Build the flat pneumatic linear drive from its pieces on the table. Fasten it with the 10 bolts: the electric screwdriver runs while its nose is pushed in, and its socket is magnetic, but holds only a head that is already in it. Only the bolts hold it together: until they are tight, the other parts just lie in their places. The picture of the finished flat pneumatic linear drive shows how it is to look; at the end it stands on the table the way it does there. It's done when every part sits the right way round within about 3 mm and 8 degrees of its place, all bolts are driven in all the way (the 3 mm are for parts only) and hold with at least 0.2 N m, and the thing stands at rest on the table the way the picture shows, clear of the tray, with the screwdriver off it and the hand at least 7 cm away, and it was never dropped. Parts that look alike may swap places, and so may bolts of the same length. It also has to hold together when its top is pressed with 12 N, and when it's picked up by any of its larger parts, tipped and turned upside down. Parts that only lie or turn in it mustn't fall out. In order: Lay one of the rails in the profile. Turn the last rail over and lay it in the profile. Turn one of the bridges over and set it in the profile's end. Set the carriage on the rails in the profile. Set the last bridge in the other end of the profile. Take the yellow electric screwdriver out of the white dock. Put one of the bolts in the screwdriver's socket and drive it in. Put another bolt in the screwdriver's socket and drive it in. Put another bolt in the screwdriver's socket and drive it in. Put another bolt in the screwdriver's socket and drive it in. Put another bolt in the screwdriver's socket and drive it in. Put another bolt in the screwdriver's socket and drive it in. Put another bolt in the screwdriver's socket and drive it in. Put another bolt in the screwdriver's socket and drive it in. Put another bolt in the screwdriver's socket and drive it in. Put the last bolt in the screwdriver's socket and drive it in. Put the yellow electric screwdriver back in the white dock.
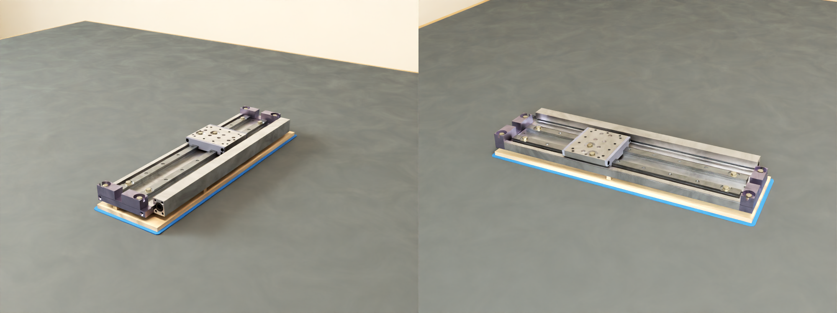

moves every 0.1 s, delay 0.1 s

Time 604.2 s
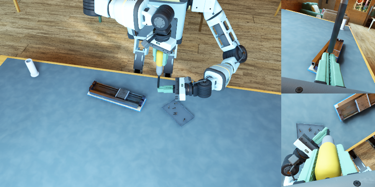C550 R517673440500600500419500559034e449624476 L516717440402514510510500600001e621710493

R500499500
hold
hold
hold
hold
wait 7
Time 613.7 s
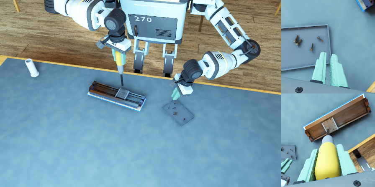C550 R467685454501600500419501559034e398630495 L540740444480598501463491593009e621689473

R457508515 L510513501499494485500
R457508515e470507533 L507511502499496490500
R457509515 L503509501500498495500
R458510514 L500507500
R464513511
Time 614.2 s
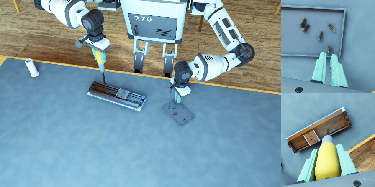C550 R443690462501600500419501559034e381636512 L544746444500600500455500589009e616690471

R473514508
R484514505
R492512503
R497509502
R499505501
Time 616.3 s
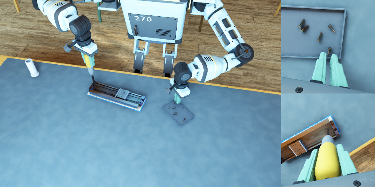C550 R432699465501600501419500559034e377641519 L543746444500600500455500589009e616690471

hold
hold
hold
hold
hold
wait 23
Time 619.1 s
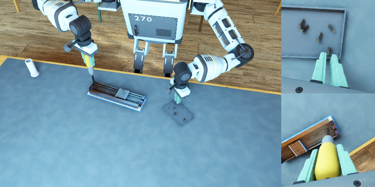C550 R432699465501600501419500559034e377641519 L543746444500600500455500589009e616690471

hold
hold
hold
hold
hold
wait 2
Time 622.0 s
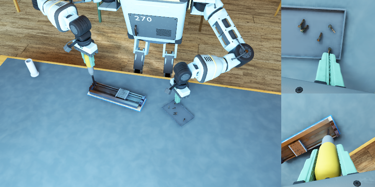C550 R432699465501600501419500559034e377641519 L543746444500600500455500589000e615691470

R501504500 L491503497
L494503498500499500500
R500500500 L498504498
L499504498
R501500500 L498502497
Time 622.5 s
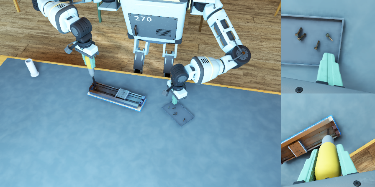C550 R433701465501600501419500559034e377642518 L540748442500600501454499589000e612692470

R502500501 L497502496
R501501502 L495502494
R500501502 L495500494
R499501502 L497499496
R498501500 L500497499
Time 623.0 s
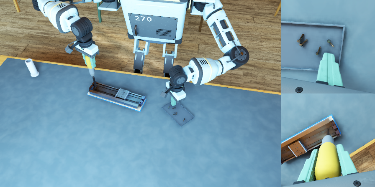C550 R433701466501600500419501559034e377642519 L538748440500600501454499589000e610692468

R498501499e501497500 L505495501499500500530
R499501498 L508495503e508497503
R501501498e501498498 L508497504500500500500
R502501500 L507502506
R503498500
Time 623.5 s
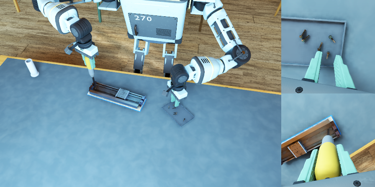C550 R433701465501600501419500559034e377641518 L541746441500600500454500589030e613690470

R501502500
R499501501
hold
hold
hold
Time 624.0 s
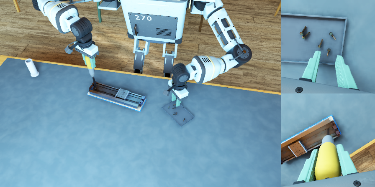C550 R433701465501600500419500559034e377641518 L541746442500600500454500589030e613690470

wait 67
L500500500500500500480
R500500501
R499498501 L500500500500499500500
R499499501 L501501500500498500500
R500500500 L501501500500497500500
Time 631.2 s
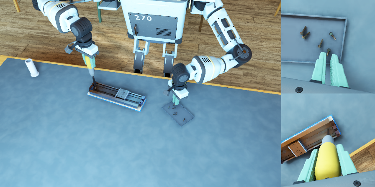C550 R433701466501600501419500559034e377641519 L541746442500600500452500588010e613690470

R501500501 L501502500500496500500
R502499501 L501503500500497500500
R501499501 L500505500499498500500
R500499501 L500507501
R499499501 L500507501500499500500
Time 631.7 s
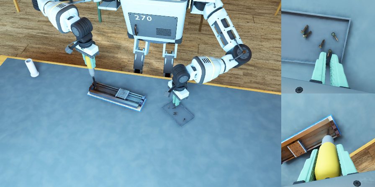C550 R433701466500600500419500559034e377641519 L541749442500600499448501586010e613691471

R498499499 L500506500
R499499498
R500500497 L500502500500500500490
R501500498
R502499499
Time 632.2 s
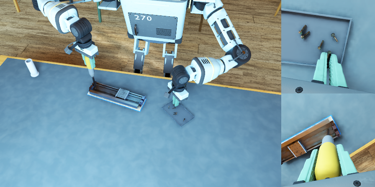C550 R432702465501600501419500559034e377641519 L541750442500600500448500585002e613692471

R502499500
R502499501
R500499502
R498499503
R499500501
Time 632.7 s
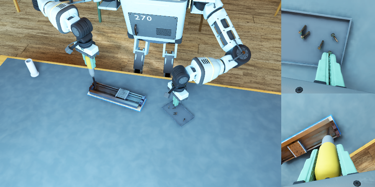C550 R433702466500600500419500559034e377641519 L541750442500600500448500585001e613692471

R500500499
hold
hold
hold
hold
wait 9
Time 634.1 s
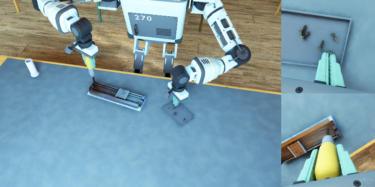C550 R433702466501600500419500559034e377642519 L541750442500600500448500585001e613692471

hold
hold
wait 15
R500500500 L501501500
R500501500 L501499500
R500503500 L501496500
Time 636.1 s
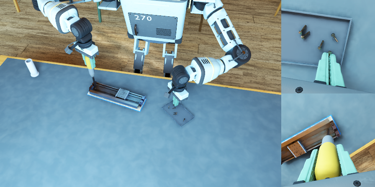C550 R433702466501600500419500559034e377642519 L541750442500600500448500585001e613692471

R500504500 L498492500500502503500
R500505500 L496488500500503507500
R500505500 L494486500501505512500
R500506500 L492485499501508517500
R500505500 L488486499501510523500
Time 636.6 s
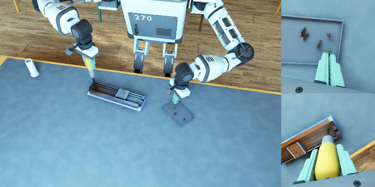C550 R433704466501600500419500559034e377642519 L539743442484599501455492589001e618690473

R500505500 L484487499500512527500
L483487498498512529500
R499504501 L483486498497512530500
R499504501 L484486498496511530500
L484486497495510530500
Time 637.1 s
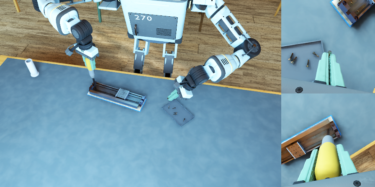C550 R432704466501600500419500559034e377643519 L530736441437577506484480597001e628691483

L485485497494509530500
R500505500 L486484498493508531500
L488484499492507530500
L488485499492505528500
L487486500493504524500
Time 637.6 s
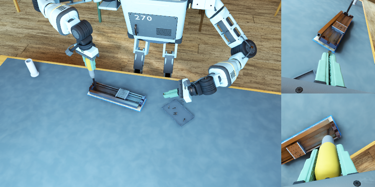C550 R433704465500600500419500559034e377643518 L524728440408539508505490599001e628699490

R501505500 L485488501495503519500
L486491501497502512500
L487494501498501507500
L491497501
R500504501 L493500501500500501500
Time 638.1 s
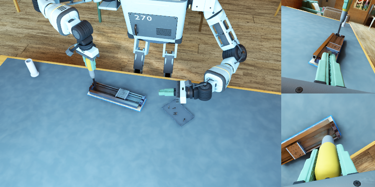C550 R433705465500600501419500559034e377643518 L517723440402515510510500599001e620709494

hold
L499500500
R500504501
hold
R500505501
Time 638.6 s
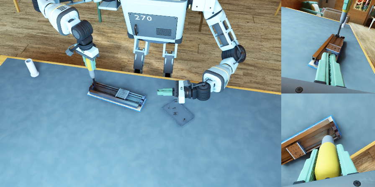C550 R433705466500600500419500559034e377643518 L516723440402515510510500600001e619710494

hold
hold
hold
hold
hold
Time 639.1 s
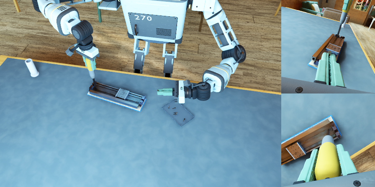C550 R433705466500600500419500559034e377643518 L516723440402515510510500600001e619710494

hold
hold
R500505500
R499505500
hold
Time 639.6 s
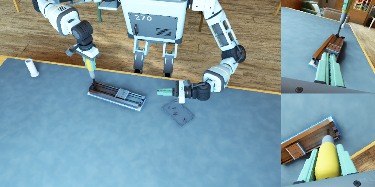C550 R433705466500600500419500559034e377643518 L516723440402515510510500600001e619710494

hold
R500505500
hold
hold
hold
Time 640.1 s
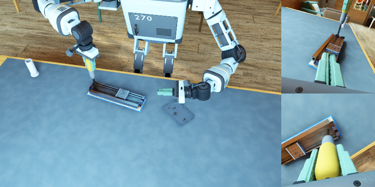C550 R433705465500600501419500559034e377643518 L516723440402515510510500600001e619710494

hold
hold
hold
hold
hold
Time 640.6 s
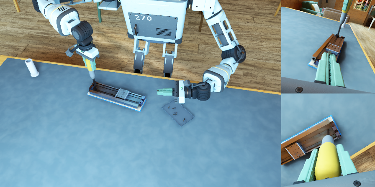C550 R433705465500600500419500558034e377643518 L516723440402515510510500600001e619710494

hold
hold
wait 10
R500502500
R499499501
R499493501
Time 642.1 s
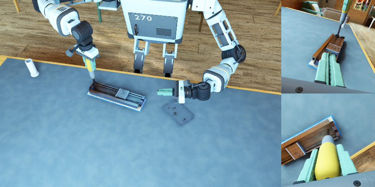C550 R433705465500600501419500559034e377643518 L516723440402515510510500600001e619710494

R500487500
R501479500e501489500 L500500500
R502475500
R508476498
R518479494
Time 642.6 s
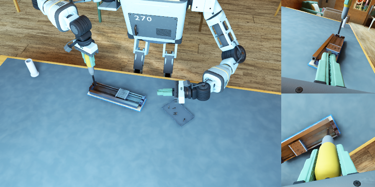C550 R433696466501600501419500559034e378639518 L516723440402515510510500600001e619710494

R529482490
R539485486e522485468
R546486483
R548485481
R548486482
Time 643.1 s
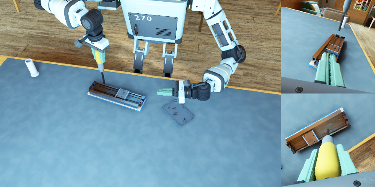C550 R452687459500600501419500559034e391632501 L516723440402515510510500600001e619710494

R548485484
R548485487e538486472
R549484488
R549485488
R549486486
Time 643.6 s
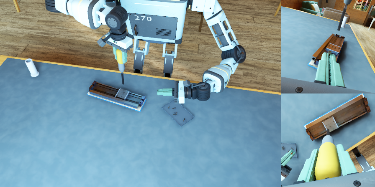C550 R479680452500600501419500559034e413625486 L516723440402515510510500599001e619710494

R548487486
R547487486
R545489487499500500500
R542493488
R536496489
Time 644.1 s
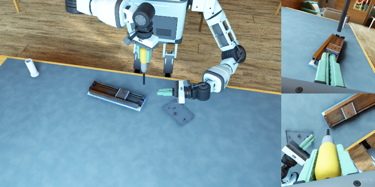C550 R504673445500600501419500559034e437623478 L516723440402515510510500600001e619710494

R529498490
R521499492
R513500494
R507500497
hold
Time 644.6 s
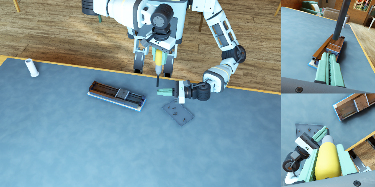C550 R516673441500600500419500559034e448623477 L516723440402515510510500600001e619710494

hold
hold
hold
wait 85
L500497500
L500493499
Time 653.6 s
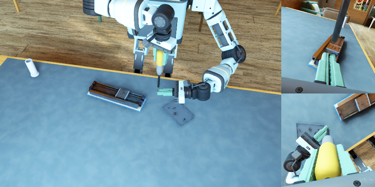C550 R517673441500600500419500559034e449623477 L516723440402515510510500600001e619710494

L500490499499500500500
L501489500
L501490500
L501492500
L500495501
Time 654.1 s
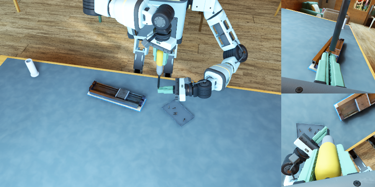C550 R517673441500600500419500559034e449623477 L516718440402515510510500600001e621708493

R500499500500499500500 L500497501
R500499499500491500500 L499498500
R500500499500482500500 L499499499
R501500500500476500500 L500500499500500501500
R501500500500475500500 L501500500
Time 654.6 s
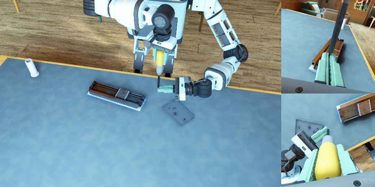C550 R517673440500600500410500544034e449624476 L516717440402515510510500599001e621708493

R500500501500474500500 L501499501
R499500501500475500500 L501499502
R499500500500475500500 L499499502
R500501499500475500500 L498500501
R500500500500475500500 L498500500
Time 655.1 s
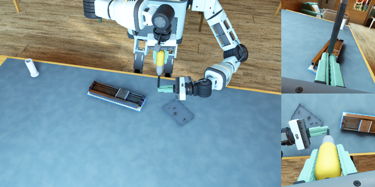C550 R517673440500600501400500497034e449626476 L516717441402515510510500600001e621708493

R500499500499475500500 L499499498
R500499500499474499500
R500500500500474499500 L501499498
R501500500501475500500
R501501500501475500500 L502499499
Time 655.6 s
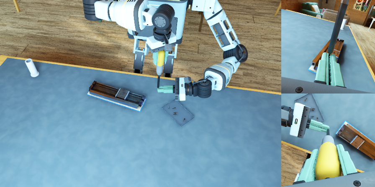C550 R517673440500600500413500451034e449628475 L516717440402514510510500599001e621708493

R500501501501475500500 L501499501
R499500502501475500500
R500499501500475500500
R500499500500475500500
R500499500501475501500
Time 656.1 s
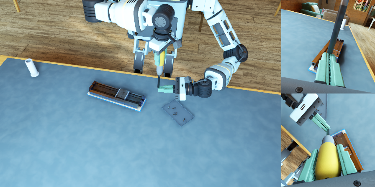C550 R517673440500600499448499414034e449630475 L517717440402514510510501600001e621708493

R500500500501475501500 L499500500
R500500500500474500500
R500499500500475500500 L500500501
R500499500500483500500
hold
